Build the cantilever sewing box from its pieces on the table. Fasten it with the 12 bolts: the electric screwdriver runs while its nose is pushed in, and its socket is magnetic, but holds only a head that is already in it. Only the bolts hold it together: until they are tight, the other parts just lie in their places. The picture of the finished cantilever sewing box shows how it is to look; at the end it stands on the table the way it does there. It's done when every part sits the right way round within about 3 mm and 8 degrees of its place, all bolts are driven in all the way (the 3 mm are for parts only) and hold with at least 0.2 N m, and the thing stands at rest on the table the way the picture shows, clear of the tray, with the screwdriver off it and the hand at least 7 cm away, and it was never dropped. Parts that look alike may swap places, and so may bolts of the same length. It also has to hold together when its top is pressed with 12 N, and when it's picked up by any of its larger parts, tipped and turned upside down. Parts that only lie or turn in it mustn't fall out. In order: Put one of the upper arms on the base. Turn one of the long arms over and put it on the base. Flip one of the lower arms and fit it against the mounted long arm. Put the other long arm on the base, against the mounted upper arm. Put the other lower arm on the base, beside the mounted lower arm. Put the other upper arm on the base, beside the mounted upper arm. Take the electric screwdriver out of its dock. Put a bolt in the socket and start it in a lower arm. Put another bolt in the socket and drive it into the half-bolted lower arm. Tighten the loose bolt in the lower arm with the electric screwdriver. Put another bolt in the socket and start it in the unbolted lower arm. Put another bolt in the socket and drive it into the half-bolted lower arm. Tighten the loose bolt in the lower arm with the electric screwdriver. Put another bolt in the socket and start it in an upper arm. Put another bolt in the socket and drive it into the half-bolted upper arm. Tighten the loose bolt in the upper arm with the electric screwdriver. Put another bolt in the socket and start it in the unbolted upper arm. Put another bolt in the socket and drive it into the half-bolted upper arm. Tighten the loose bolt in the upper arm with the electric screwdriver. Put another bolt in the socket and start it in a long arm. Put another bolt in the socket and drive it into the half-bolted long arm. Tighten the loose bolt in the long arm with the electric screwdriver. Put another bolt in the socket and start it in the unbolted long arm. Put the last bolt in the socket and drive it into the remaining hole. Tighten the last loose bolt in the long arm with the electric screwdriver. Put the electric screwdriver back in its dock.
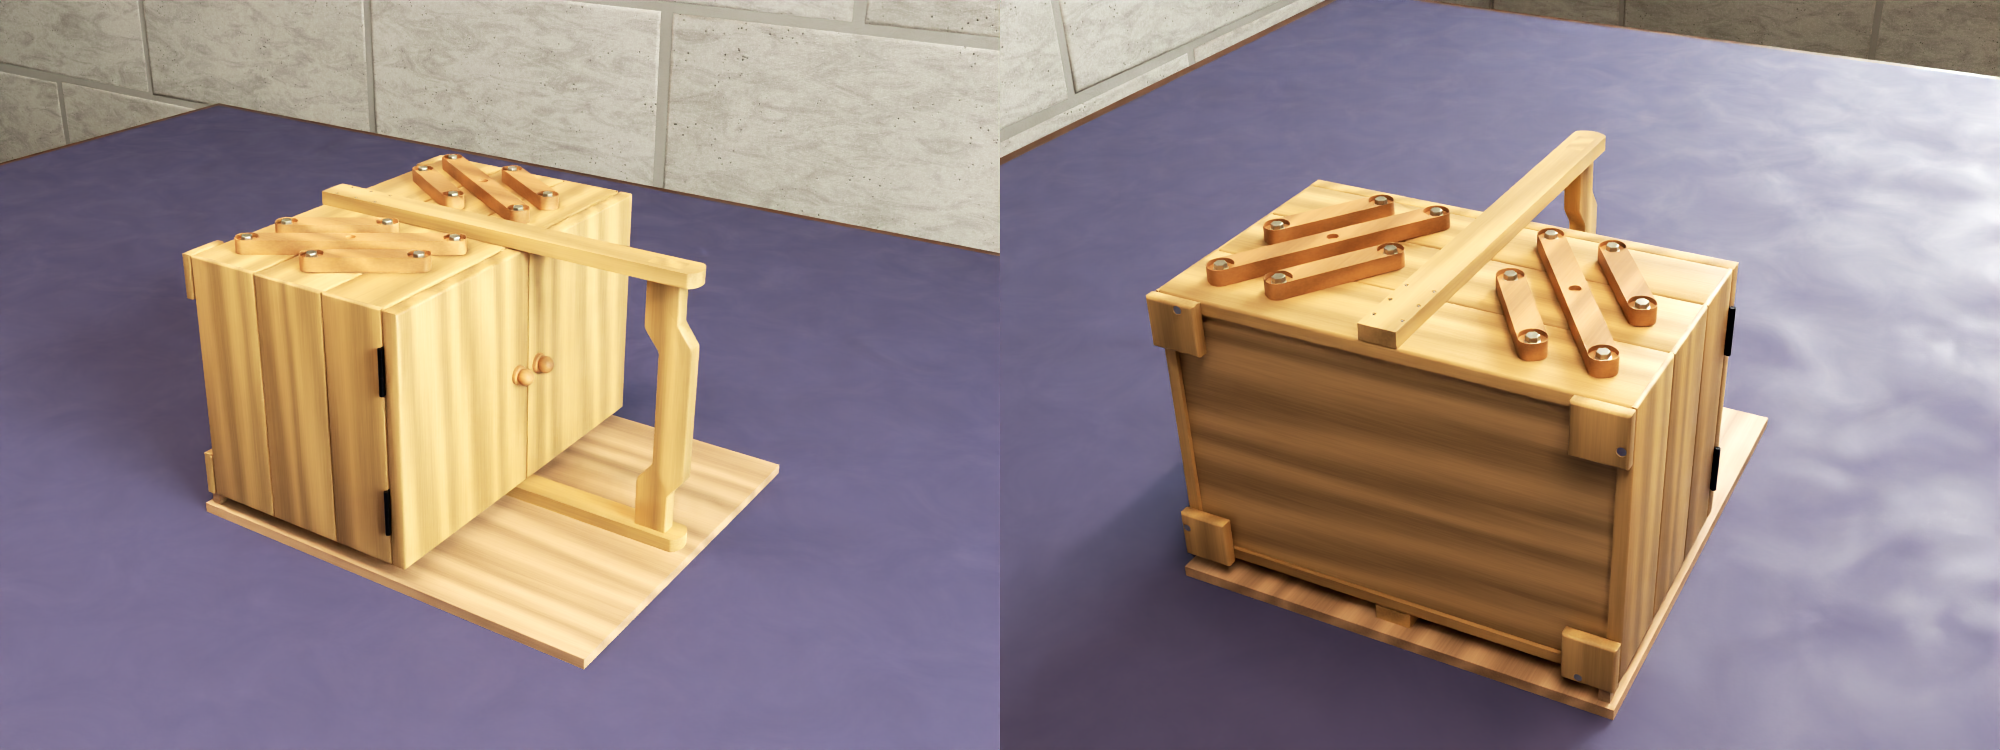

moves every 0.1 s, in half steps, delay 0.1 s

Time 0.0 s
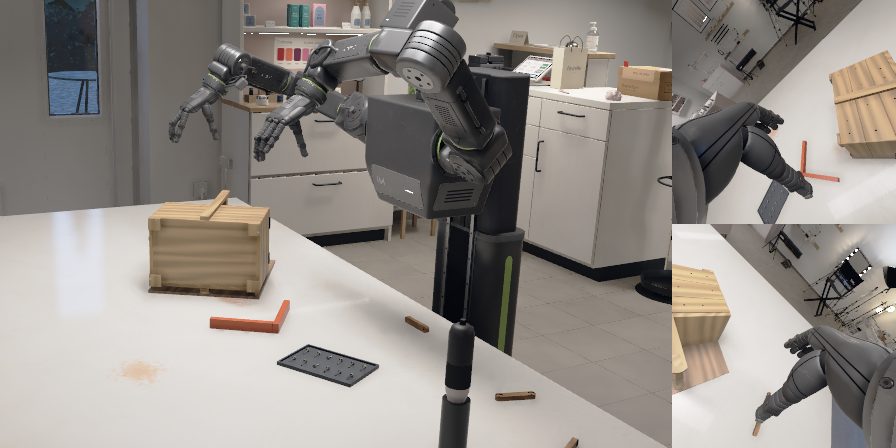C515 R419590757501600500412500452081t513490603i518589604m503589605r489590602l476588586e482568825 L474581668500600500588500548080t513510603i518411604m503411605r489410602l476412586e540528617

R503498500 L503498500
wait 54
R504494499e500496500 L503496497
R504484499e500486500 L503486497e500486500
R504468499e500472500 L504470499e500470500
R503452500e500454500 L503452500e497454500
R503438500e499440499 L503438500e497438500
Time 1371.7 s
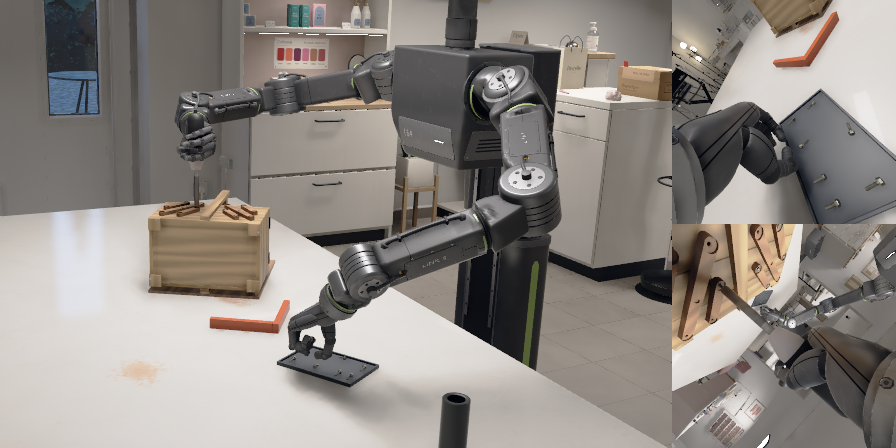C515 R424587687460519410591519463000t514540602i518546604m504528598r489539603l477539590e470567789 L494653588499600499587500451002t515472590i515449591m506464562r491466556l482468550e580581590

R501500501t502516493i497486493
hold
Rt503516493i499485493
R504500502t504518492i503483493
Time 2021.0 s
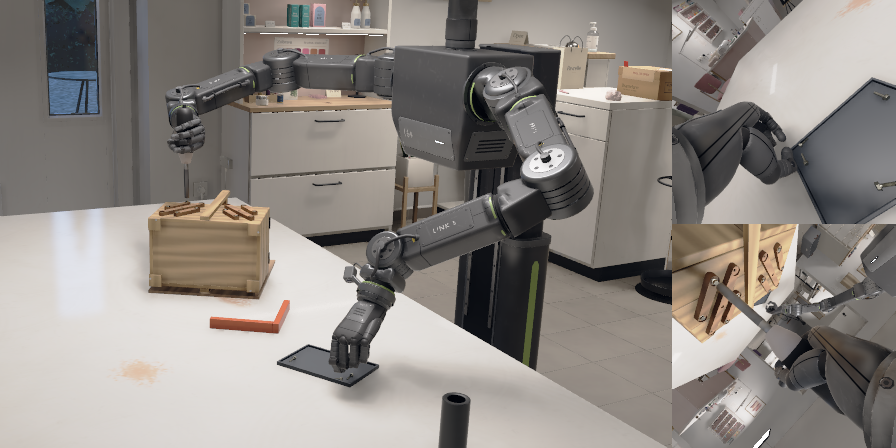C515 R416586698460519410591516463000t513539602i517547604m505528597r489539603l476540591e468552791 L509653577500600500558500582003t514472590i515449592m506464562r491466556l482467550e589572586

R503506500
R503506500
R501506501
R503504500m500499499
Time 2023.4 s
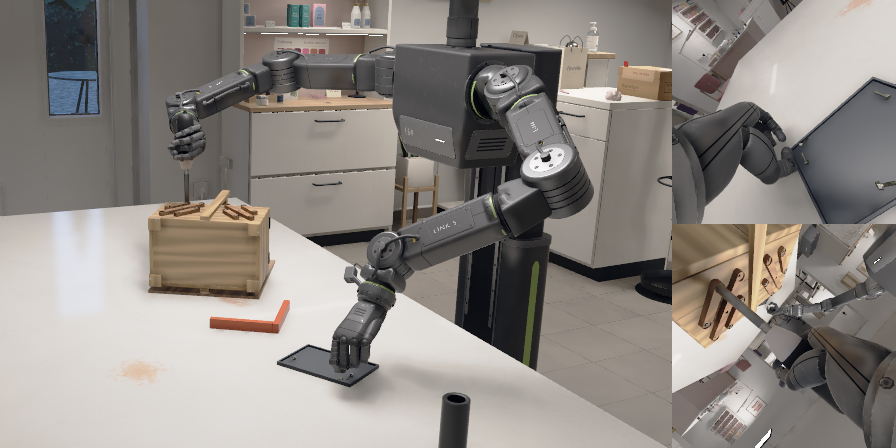C515 R417588698460519410591516463000t513540601i520545603m505527596r489539603l477539590e468552790 L509653577500600500558500582003t514472590i515449592m506464562r491466556l482467550e589572586

hold
R501506501
hold
Rt502516493
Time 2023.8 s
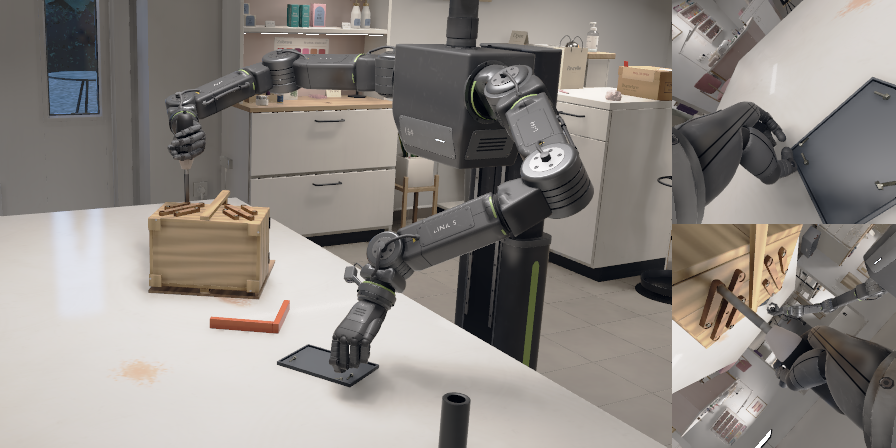C515 R417589698460519410591516463000t513540601i519545604m505527596r489539603l477539590e468552790 L509653577500600500558500582003t514472590i515449592m506464562r491466556l482467550e589572586

hold
hold
hold
hold
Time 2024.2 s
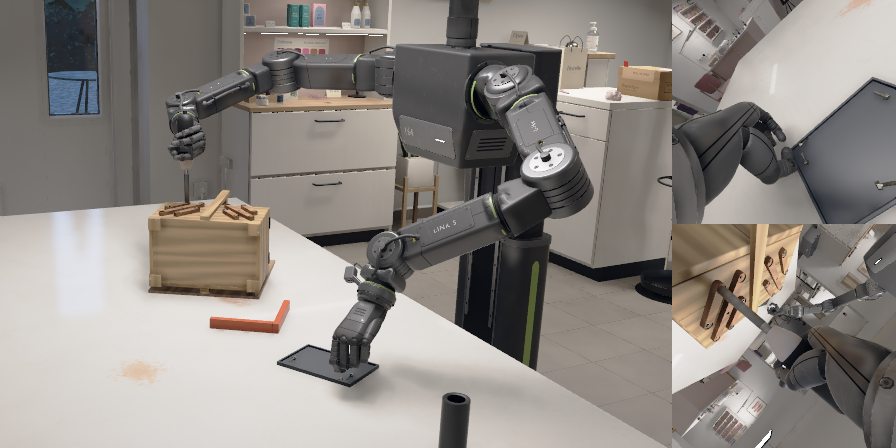C515 R417589698460520410591516463000t513540601i519545604m505527596r489539603l477539590e467552790 L509653577500600500558500582003t514472590i515449592m506464562r491466556l482467550e589572586

Rl502499500
hold
hold
Rt503517493i498485493
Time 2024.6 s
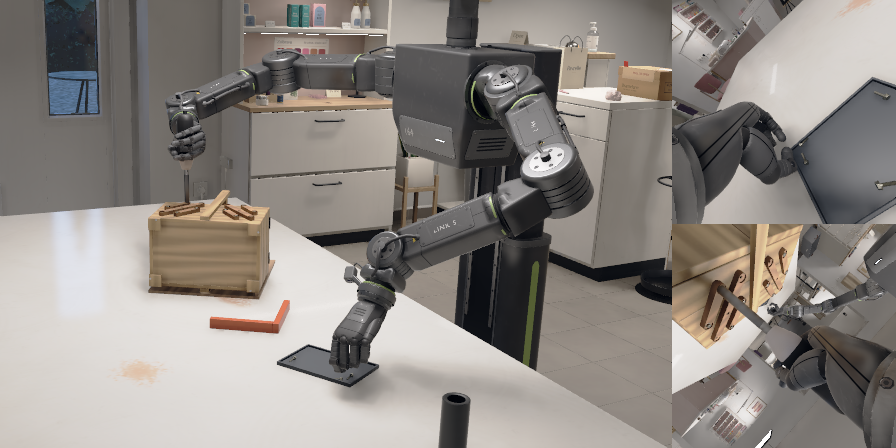C515 R417589698460520410591516463000t513540601i519545604m505527596r489539603l477539591e467552790 L509653577500600500558500582003t514472590i515449592m506464562r491466556l482467550e589572586

hold
Rt503517492i499486493
R501504501i502489496m501499500
Rt504519491i502490496l501498499
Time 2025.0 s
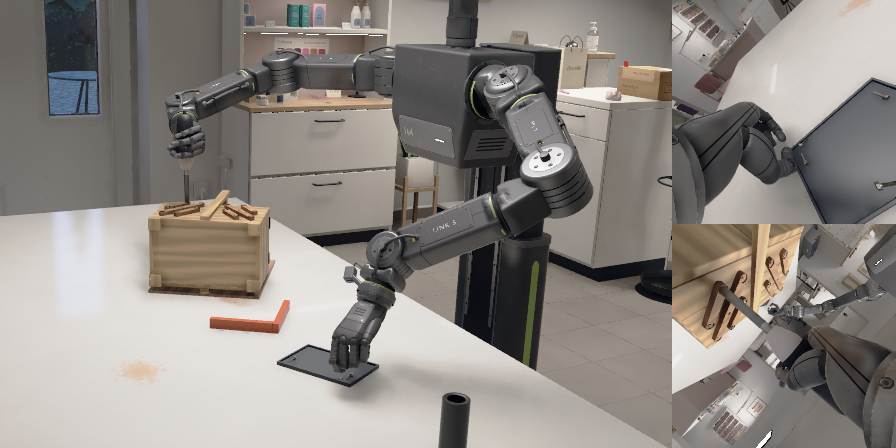C515 R416589698460520410591517463000t513540601i516546604m505527596r489539603l476539591e467552790 L509653577500600500558500582003t514472590i515449592m506464562r491466556l482467550e589572586

Rt503517492i501487495m500499499
Ri500485494m500497498
hold
R501504501i499484493m500498499
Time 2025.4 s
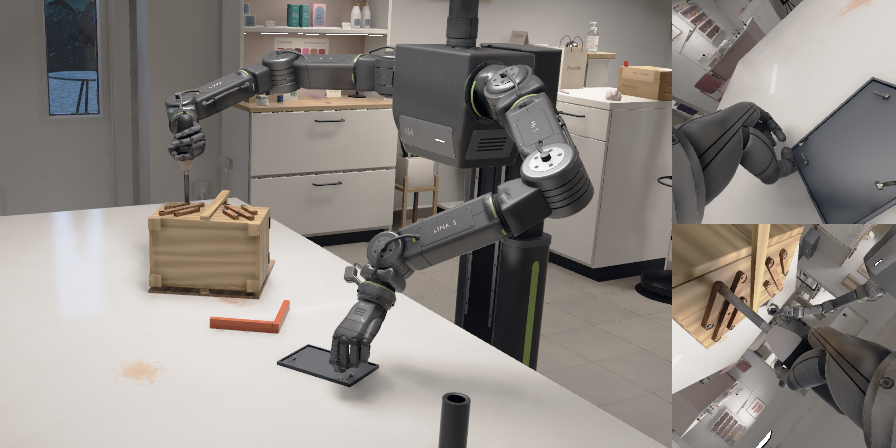C515 R417589698461520410592516463000t514540601i519546604m505527596r489539603l477539590e467552790 L509653577500600500558500582003t514472590i515449592m506464562r491466556l482467550e589572586

Rt502516493i497484492
Ri499485493l501499500
R503500500i502487495
R503498500i499486494
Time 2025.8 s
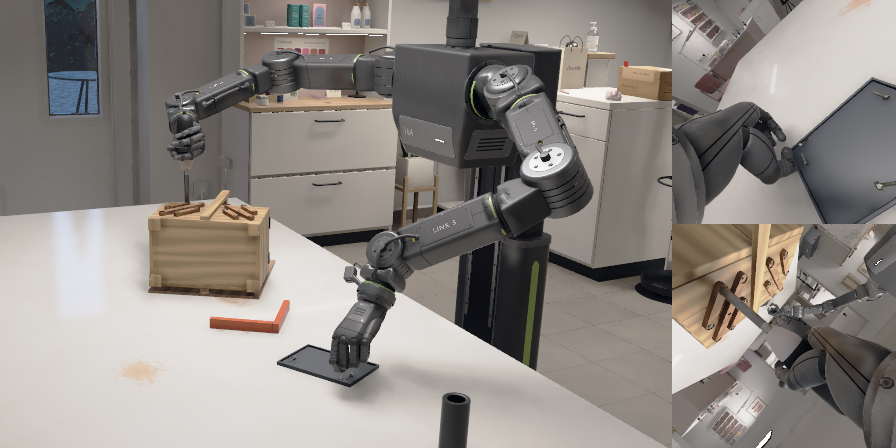C515 R417589698460520410591516463000t513540601i518546604m505527596r489539603l476539591e467552790 L509653577500600500558500582003t514472590i515449592m506464562r491466556l482467550e589572586

R501496501i499485493
R501496501
Ri503488496m500499499
Rt503518492i503489496
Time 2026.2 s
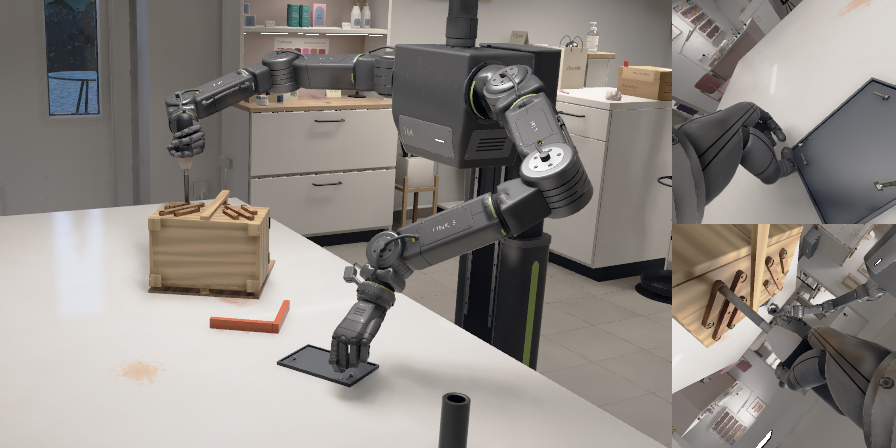C515 R416588698460520410591517463000t513539602i515547604m505527596r489539603l476539591e468552790 L509653577500600500558500582003t514472590i515449592m506464562r491466556l482467550e589572586

Ri502487495
Rt502517492i499484492
hold
Ri497483492
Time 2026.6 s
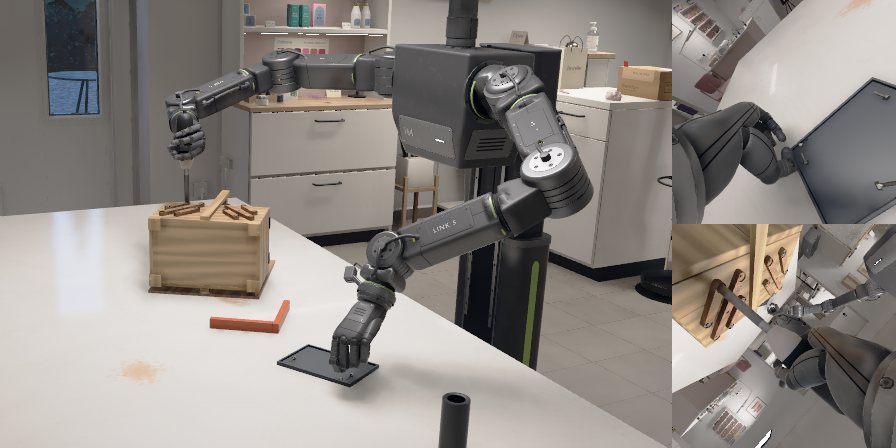C515 R417588698460519410591516463000t515540601i522545603m505527596r489539603l477539591e468552790 L509653577500600500558500582003t514472590i515449592m506464562r491466556l482467550e589572586

R500500503t500514494i494483491l501498499
R500496503t500512495i495485493m501500500
R501492501t501511496i498488495m500501501
R501490501l501499500
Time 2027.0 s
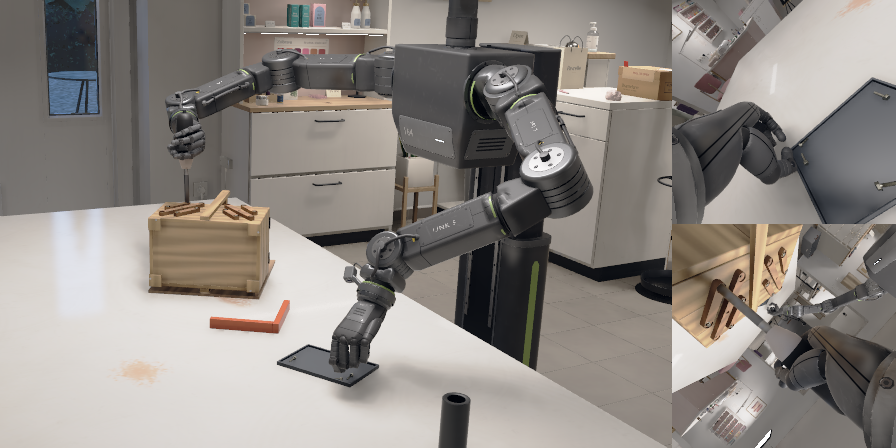C515 R416588698460519410591516463000t514540601i518546604m505527597r489539603l477539590e468552790 L509653577500600500558500582003t514472590i515449592m506464562r491466556l482467550e589572586

R503488500i498489496
Ri500490496
Rt501511496
Ri501490496m500501501
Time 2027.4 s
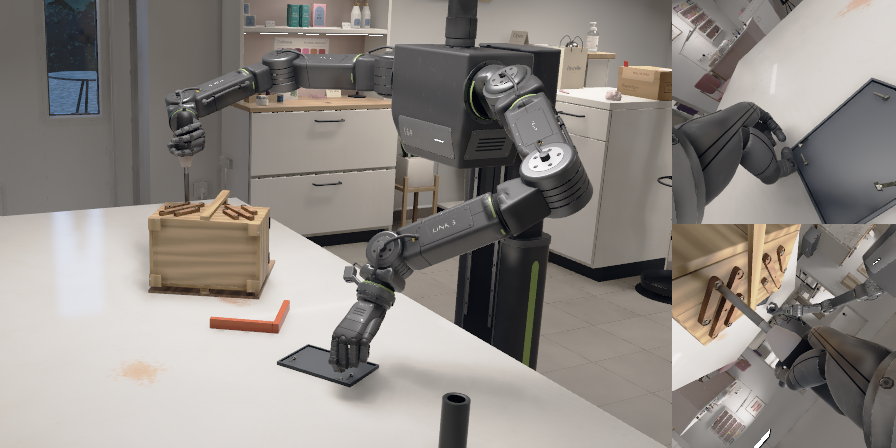C515 R417587698460519410591516463000t514539602i517547604m505527597r489539603l477539591e468552790 L509653577500600500558500582003t514472590i515449592m506464562r491466556l482467550e589572586

hold
Ri500489496l501499499
hold
hold
hold
